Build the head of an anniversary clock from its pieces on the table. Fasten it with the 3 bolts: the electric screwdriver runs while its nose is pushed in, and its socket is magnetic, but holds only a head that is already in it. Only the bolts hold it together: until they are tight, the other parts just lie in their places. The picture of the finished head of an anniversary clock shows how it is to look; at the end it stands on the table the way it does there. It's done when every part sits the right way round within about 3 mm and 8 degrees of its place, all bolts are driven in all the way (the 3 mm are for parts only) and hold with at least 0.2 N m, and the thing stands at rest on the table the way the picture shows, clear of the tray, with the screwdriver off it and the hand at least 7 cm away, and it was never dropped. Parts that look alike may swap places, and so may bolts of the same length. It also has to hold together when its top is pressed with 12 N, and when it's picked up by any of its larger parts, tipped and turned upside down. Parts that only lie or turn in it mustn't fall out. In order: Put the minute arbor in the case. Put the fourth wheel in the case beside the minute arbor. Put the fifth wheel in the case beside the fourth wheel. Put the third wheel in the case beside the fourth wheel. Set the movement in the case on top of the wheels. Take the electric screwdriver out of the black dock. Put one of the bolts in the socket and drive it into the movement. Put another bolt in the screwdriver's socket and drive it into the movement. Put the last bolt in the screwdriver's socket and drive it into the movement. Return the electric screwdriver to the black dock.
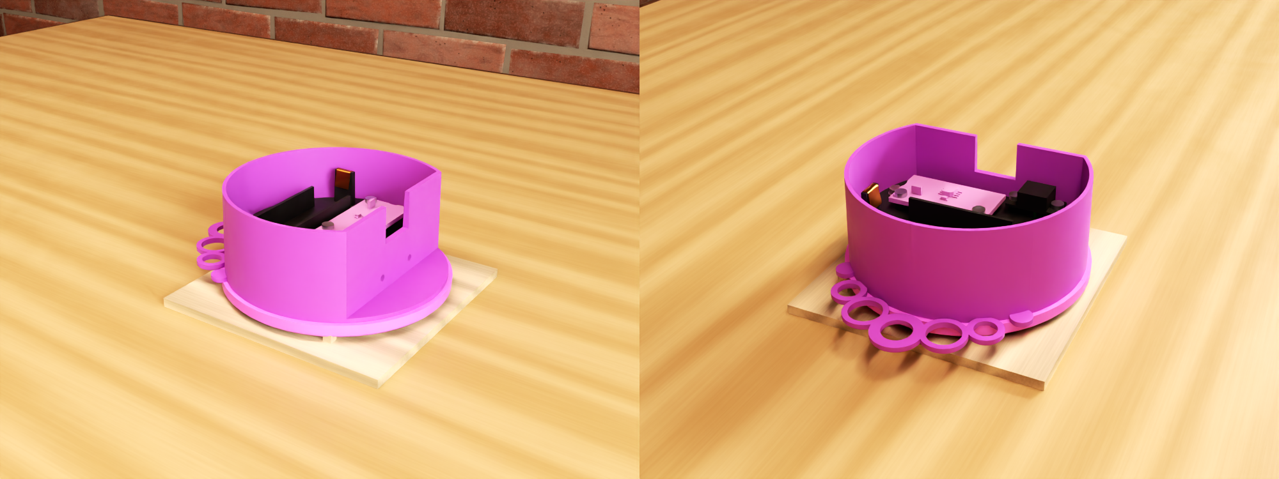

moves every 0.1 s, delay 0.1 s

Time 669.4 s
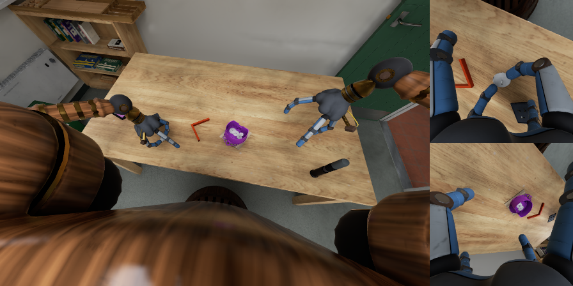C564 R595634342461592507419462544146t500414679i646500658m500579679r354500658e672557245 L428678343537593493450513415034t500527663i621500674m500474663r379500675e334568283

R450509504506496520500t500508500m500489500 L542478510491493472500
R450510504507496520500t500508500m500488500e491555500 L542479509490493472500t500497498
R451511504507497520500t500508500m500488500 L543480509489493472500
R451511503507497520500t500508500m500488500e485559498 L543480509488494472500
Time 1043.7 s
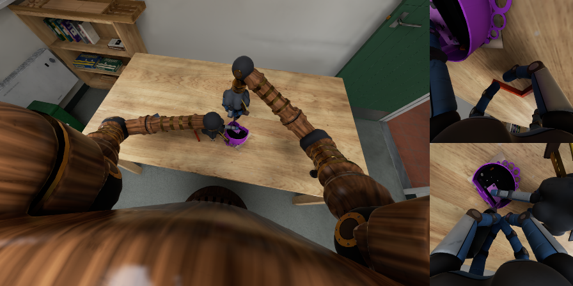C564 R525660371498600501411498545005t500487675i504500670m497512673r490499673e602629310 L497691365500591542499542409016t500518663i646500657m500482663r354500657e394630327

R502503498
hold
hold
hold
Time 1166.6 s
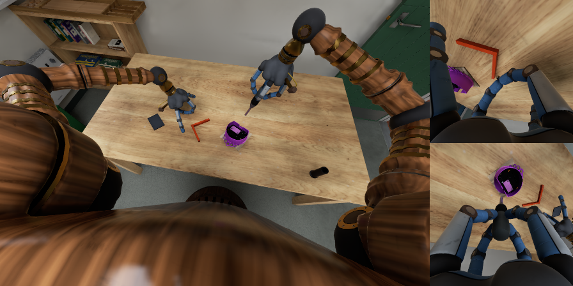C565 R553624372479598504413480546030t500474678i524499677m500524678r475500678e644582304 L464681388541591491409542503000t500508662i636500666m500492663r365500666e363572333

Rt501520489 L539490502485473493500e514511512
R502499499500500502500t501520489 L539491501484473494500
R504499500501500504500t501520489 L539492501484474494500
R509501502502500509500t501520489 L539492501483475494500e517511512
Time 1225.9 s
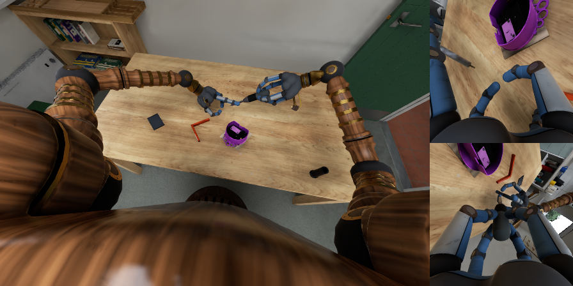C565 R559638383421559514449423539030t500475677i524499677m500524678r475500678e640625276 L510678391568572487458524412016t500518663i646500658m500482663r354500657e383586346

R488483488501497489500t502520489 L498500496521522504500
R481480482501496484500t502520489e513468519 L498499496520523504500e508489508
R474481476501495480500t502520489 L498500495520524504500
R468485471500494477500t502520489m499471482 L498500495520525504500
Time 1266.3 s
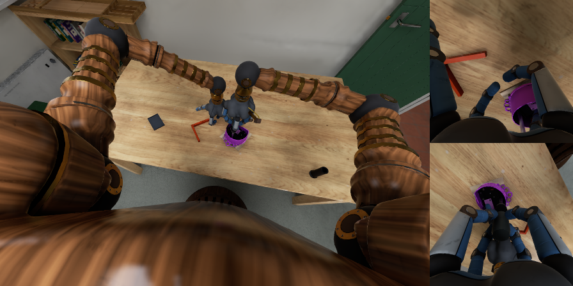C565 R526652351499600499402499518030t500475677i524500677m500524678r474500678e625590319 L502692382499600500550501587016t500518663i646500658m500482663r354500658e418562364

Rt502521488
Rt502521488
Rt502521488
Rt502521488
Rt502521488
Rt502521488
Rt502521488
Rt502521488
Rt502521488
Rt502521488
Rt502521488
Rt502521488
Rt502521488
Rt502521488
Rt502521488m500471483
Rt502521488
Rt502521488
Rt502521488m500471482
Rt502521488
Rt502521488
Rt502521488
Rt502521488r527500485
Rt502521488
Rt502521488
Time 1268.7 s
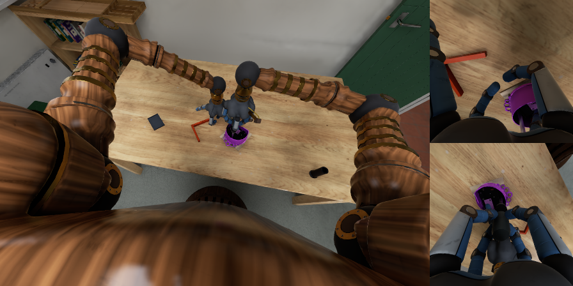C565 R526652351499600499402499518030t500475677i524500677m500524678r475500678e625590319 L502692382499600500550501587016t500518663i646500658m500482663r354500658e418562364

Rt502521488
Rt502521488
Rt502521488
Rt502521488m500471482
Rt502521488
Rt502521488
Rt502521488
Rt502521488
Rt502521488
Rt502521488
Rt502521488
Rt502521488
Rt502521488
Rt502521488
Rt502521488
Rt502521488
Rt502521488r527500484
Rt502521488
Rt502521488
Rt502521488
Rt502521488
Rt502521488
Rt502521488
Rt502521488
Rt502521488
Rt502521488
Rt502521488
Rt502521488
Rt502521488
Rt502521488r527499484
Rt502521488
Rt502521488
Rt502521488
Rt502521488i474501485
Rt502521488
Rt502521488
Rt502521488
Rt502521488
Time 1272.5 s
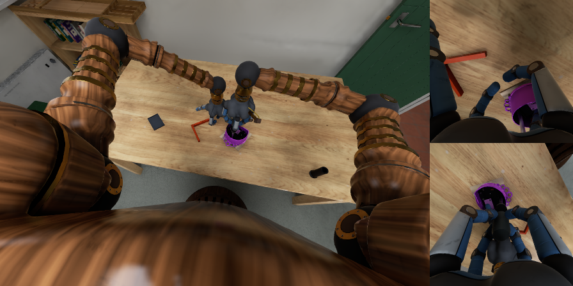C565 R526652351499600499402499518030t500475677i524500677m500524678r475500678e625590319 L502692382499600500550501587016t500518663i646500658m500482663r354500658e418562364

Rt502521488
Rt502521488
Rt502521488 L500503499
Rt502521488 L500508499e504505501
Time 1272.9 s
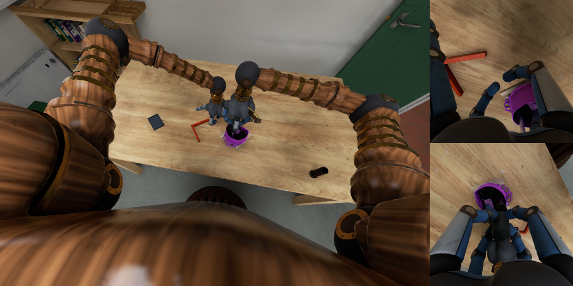C565 R526652351499600499402499518030t500475677i524500677m500524678r475500678e625590319 L502692382499600500550501587016t500518663i646500658m500482663r354500658e418562364

Rt502521488e499500500 L500510499501501499500
Rt502521487 L500508499
Rt502521488 L500506499500500500500
Rt502521488 L499508498r499500498
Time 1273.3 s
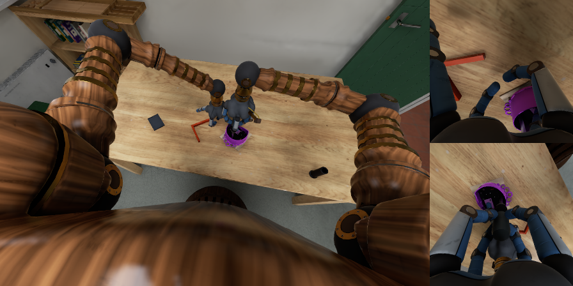C565 R526652351499600499402499518030t500475677i525499677m501524678r475501677e625590319 L503696381500600500551500586016t500518663i646500658m500482663r352500656e420564365

R500500499t502521488r526498485 Lr500500499
R500499499t502521488i473506485m493471482r524494485 Lr503500503
R500497499t502521488i472506484r524494486 Lr506499505
R500494498t502521488i473504484 Lr503499503
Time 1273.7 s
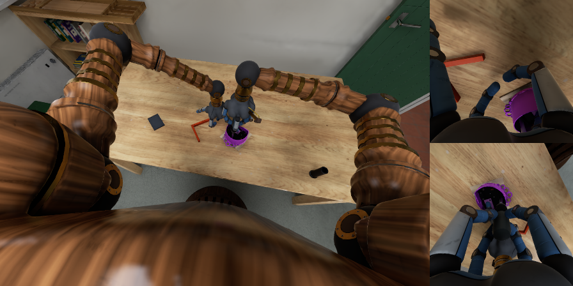C565 R526652351499600499402499518030t500475677i525500677m500524678r475500678e625590319 L503697381501600499550500586016t500518663i646500658m500482663r350500654e419565364

R500491498t502521488i474502485r526498485 Lr506499505
R500487499t502521487m499471482 Lr504499504
R500483499t502521487
R499482499t502521488m500471482 Lr505500505
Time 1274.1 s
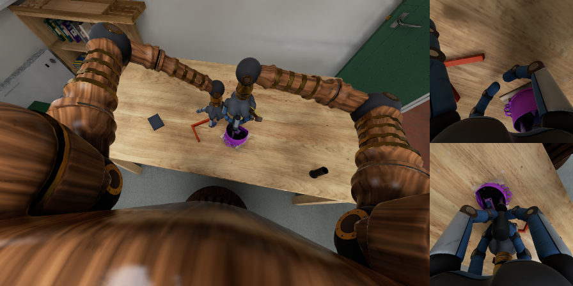C565 R526647350499600499402499518030t500475677i524500677m499524678r474499678e625588319 L502697381501600499550500586016t500518663i646500658m500482663r351500654e419565364

R500480499t502521488r527499484 L500498499r506500506
R501477499t502521488 L500493499r507500507
R506477497t502521488e505478502 L498487500r507500507
R511478493t502521488i474501485e513467499 L497482501
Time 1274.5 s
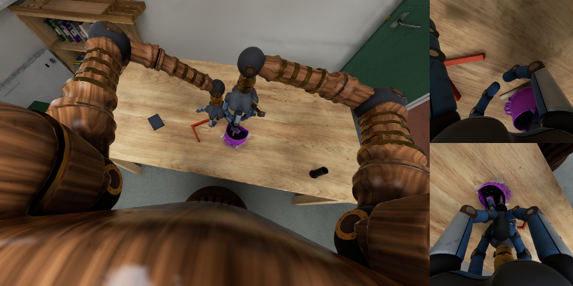C565 R527639350499600499402499518030t500475677i524500677m499524678r474499678e626582320 L502694381500600500550500586016t500518663i646500658m500482663r356500659e418563364

R520482489t502521488e520473491 L494482502500499501500r502500501
R528487486t502521488 L491485504r496500497
R536491482t502521488 L487485506r495500496
R541495479t502521488e535498466 L483483507r492500493
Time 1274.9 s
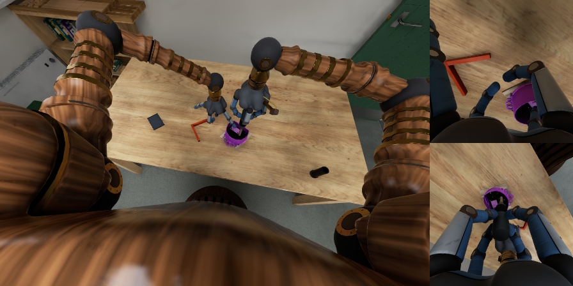C565 R539632344499600499402499518030t500475677i524500677m499524678r474499678e637574313 L498686384500600500550500587016t500518663i646500658m500482663r358500662e414557363

R544497477t502521488i474500485r527500484 L478480506r496500496
R545497477t502521488 L473477504r498500498
R545498477t502521488m500471482 L468475500500499500500e473480490
R545497478t502521488m500471482 L464473497
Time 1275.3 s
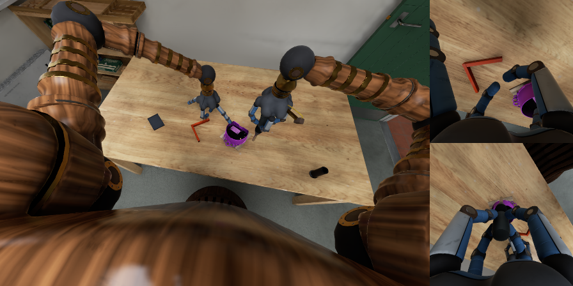C565 R558633335498600500402498518030t500475677i524500677m500524678r474500678e653575293 L487678385500600500549500587016t500518663i646500658m500482663r354500658e403550360

R545497477t502521488 L460472495500499500500
R544497477t502521488 L458472493500498500500e466477480
R545496478t502521488e523496448 L457471493
R546496478t502521488 L457471493499498500500
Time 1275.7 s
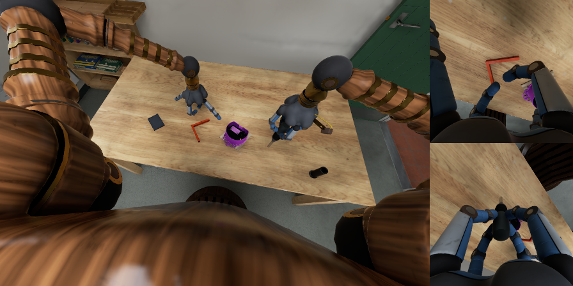C565 R578632326498600500402498518030t500475677i524500677m500524678r474500678e665575269 L469665384500600501548499588016t500518663i646500658m500482663r354500657e387538351

R545497478t502521488 L457471493e469476475
R544498477500500499500t502521488 L457472493499498501500
R545498477t502521488 L457472494500498501500e465490469
R545498478t502521488 L457473493500498500500e462498466
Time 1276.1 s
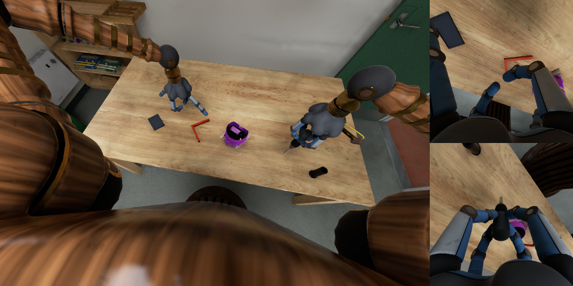C564 R598632316498600500402498518030t500475677i524500677m500524678r475500678e671575242 L451653381500600501545500589016t500518663i646500658m500482663r354500657e372529338

R544497478t502521488 L457472493499498500500
R545496478t502521488 L457471494e468497464
R546497478t502521488m500471482e496495450 L458473493499499500500e469502463
R546496478t502521488 L459474493500498500500e473501464
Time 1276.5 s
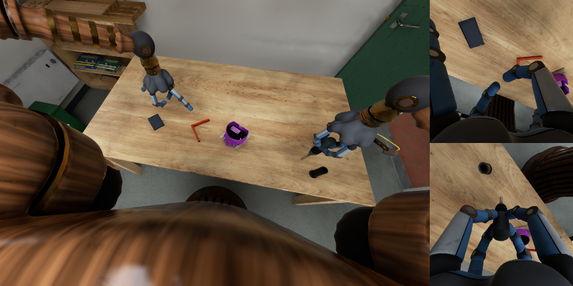C564 R618631307498600500402498518030t500475677i524500677m500524678r475500678e671574217 L432641378500600500543500590016t500518663i646500658m500482663r354500657e356527321

R545496478t502521488 L464476495e476507469
R542498479t502521488 L471481496499498500500
R536498482t502521488 L479487498
R530498486t502521488 L487492499
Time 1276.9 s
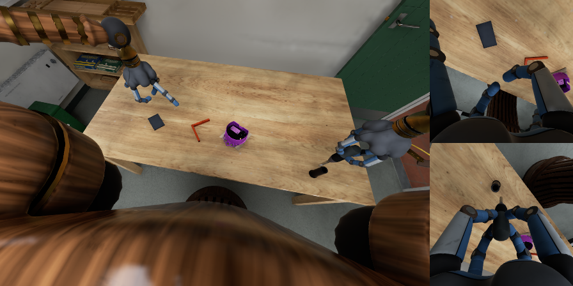C564 R637631299498600500402498518030t500475677i524500677m500524678r475500678e667574200 L420632377501600500541500591016t500518663i646500658m500482663r354500657e348528309

R522498490t502521488 L493495499500500501500
R513498493t502521488 L497498499
R506497495t502521488
R502497498t502521488e500496499
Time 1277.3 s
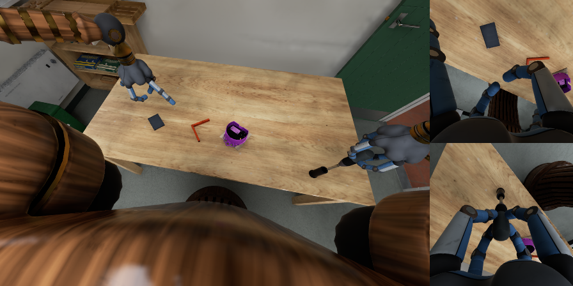C564 R643631296498600500402498518030t500475677i524500677m500524678r475500678e665574194 L418631377500600500541500591016t500518663i646500658m500482663r354500657e348527307

Rt502521488
Rt502521488
Rt502521488
Rt502521488
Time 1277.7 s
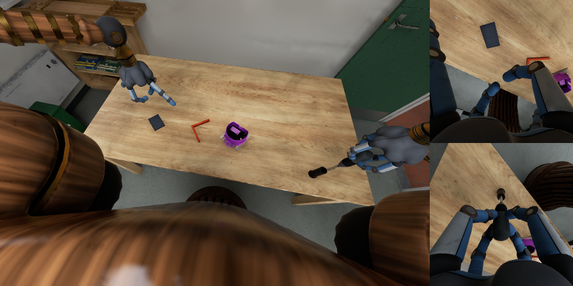C564 R644632296499600500402499518030t500475677i524500677m500524678r475500678e664574194 L418633377500600500541500591016t500518663i646500658m500482663r354500657e348528308

Rt502521488i475500485
Rt502521488
Rt502521488
Rt502521488
Rt502521488i475501485
Rt502521488
Rt502521488
Rt502521488
Rt502521488
Rt502521488
Rt502521488
Rt502521488
Rt502521488
Rt502521488
Rt502521488
Rt502521488
Rt502521488
Rt502521488
Rt502521488
Rt502521488
Rt502521488
Rt502521488
Rt502521488
Rt502521488
Rt502521488
Rt502521488
Rt502521488
Rt502521488
Rt502521488
Rt502521488
Rt502521488
Rt502521488
Rt502521488i475500486
Rt502521488
Rt502521488
Rt502521488
Rt502521487r528499483
Rt502521487
Rt502521488
Rt502521488
Rt502521488
Rt502521488
Rt502521488
Rt502521488
R499499499t502521488
R499501499t502521488
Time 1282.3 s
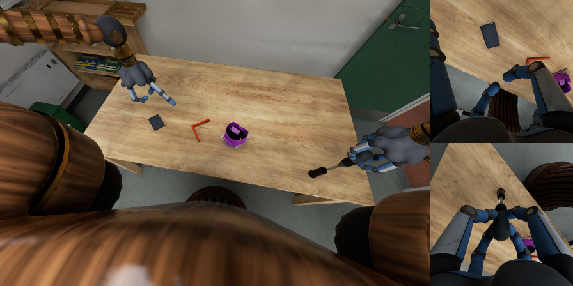C564 R644632296499600500402499518030t500475677i524500677m500524678r475500678e665574194 L418633377500600500541500591016t500518663i646500658m500482663r354500657e348528308

R499504499501500500500t502521488
R499507500t502521488
R499512500t502521488
R498516499501500500500t502521488
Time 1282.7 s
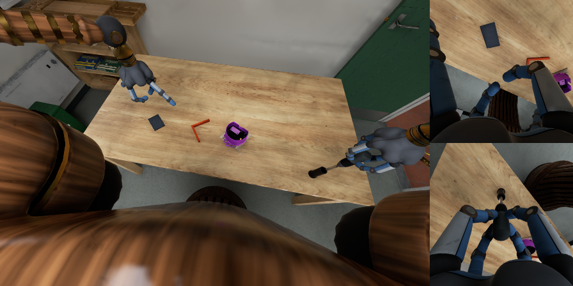C564 R644635296499600501402499518030t500475677i524500677m500524678r475500678e664576194 L418633377500600500541500591016t500518663i646500658m500482663r354500657e348528308

R499519499t502521488
R499521499t502521488
R499522500t502521488
R499522499t502521488
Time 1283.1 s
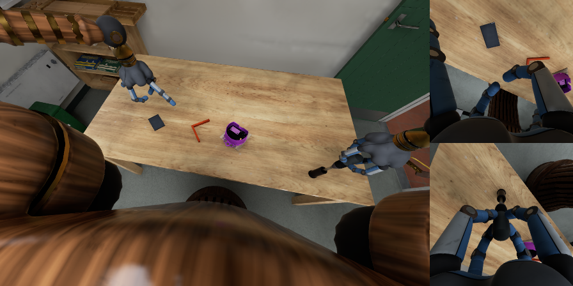C564 R643645296498600501402498518030t500475677i524500677m500524678r475500678e662584193 L418633377500600500541500591016t500518663i646500658m500482663r354500657e348528308

R499521499t502521488e498508500
R499520499t502521488e499503501
R500517499t502521488e500500501
R499514499t502521488e501499501
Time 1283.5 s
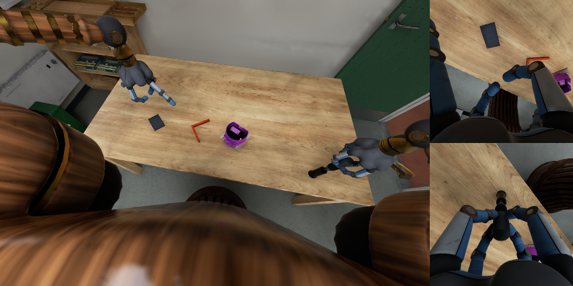C564 R643654296498600501402498518030t500475677i524500677m500524678r475500678e661586192 L418633377500600500541500591016t500518663i646500658m500482663r354500657e348528308

R499510498t502521488
R499507499t502521488e501500501
R499504499t502521488
R500503499t502521488i475501486
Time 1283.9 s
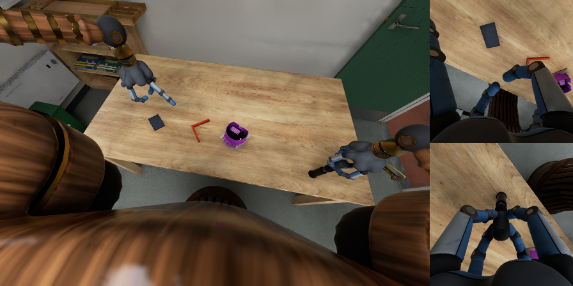C564 R643660296499600501402498518030t500475677i524500677m500524678r475500678e661586192 L418632377500600500541500591016t500518663i646500658m500482663r354500657e348527308

R500501499t502521488
R499500499t502521488
Rt502521488
R500499499t502521488
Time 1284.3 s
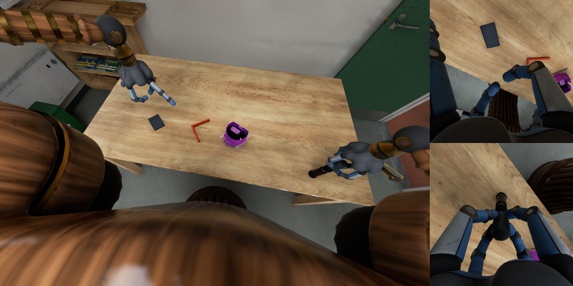C564 R643661296499600502402498518030t500475678i524500677m500524678r475500678e661587192 L418632377500600500541500591016t500518663i646500658m500482663r354500657e348527308

Rt502521488m499472483
Rt502521488
Rt502521488
Rt502521488
Rt502521488
Rt502521488
R499500499500500500500t501512494i485501493m499483492r516499492
Rt500501499i498500499m500498499r502500499
Rt500499500i501500500m500501500r499500500
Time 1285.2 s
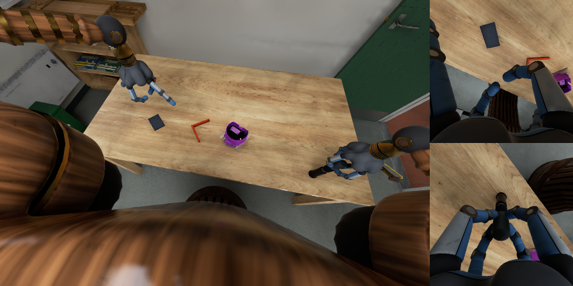C564 R643661296498600502402498518031t500474678i525500678m500525678r474500678e661587192 L418633377500600500541500591016t500518663i646500658m500482663r354500657e348527308

R500500499t500499500i501500500m500501500r499500500
Rt500499500i502500500m500501500r499500500
Rt500498500i502500500m500502500r498500500
Rt500491500i510500500m500510500r491500500
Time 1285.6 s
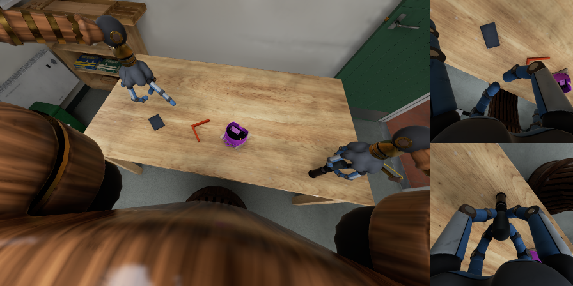C564 R643661296498600501402498518036t500472678i527500678m500527678r472500678e661587192 L418633377500600500541500591016t500518663i646500658m500482663r354500657e348527308

Rt500485500i515500500m500516500r485500500
Rt500482501i518500501m500519501r482500501
Rt500487501i515500501m500515501r486500501
hold
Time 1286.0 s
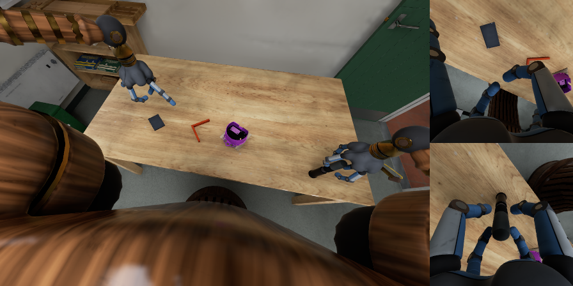C564 R643661296498600501402498518070t500454679i543500678m500544679r456500679e661587192 L418633377500600500541500591016t500518663i646500658m500482663r354500657e348527308

hold
hold
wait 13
R500497499t500494500i506500500m500506500r494500500
R500493499t500488500i511500500m500511500r488500500
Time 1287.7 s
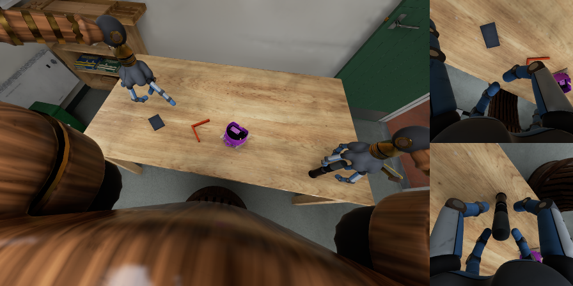C564 R643661296498600501402498518080t500450679i550500679m500550679r451500679e661586192 L418633377500600500541500591016t500518663i646500658m500482663r354500657e348527308

R499486499t500484500i516500500m500516500r484500500e503490502
R499479499t500486500i515500500m500515500r485500500
R499474499
R500472499
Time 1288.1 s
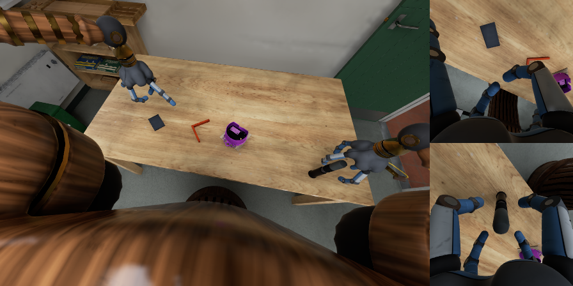C564 R643655296498600502402498518115t500432679i567500679m500567679r434500679e662582192 L418633377500600500541500591016t500518663i646500658m500482663r354500657e348528308

R500471499
R499471499
R499472499
R500474500
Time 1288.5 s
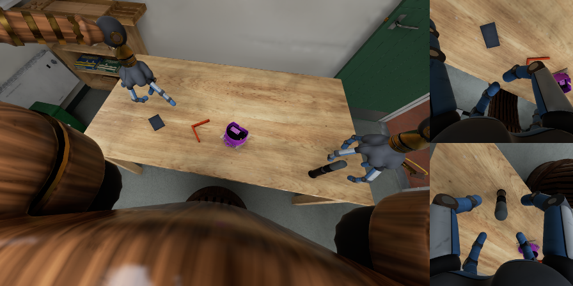C564 R643642296499600502402498518120t500431679i569500679m500570679r431500679e664575192 L418633377500600500541500591016t500518663i646500658m500482663r354500657e348528308

R500480500
R500487499e503490503
R500493499
hold
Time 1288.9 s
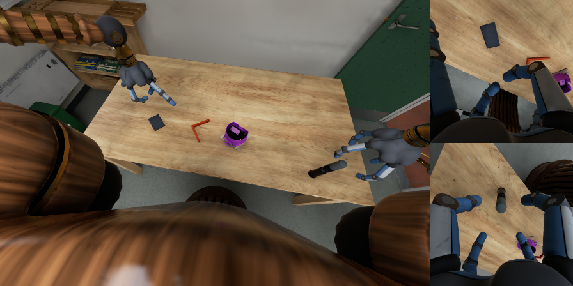C564 R643635296499600502402498518120t500431679i569500679m500570679r431500679e665571193 L418632377500600500541500591016t500518663i646500658m500482663r354500657e348527308

hold
hold
hold
hold
